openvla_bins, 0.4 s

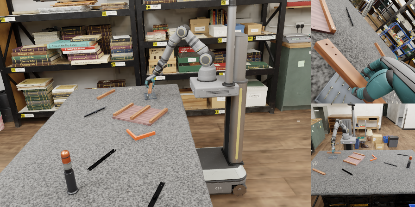R -42 -132 2154, 6 93 37, -100 4 4, 21, tips 13 23 104, 18 56 105, 3 56 105. Base. Camera 743, -6 -93 -36

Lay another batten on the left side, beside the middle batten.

132 141 97 123 74 106 19 128 128 128 128 128 128 128 128 128 128 128 128
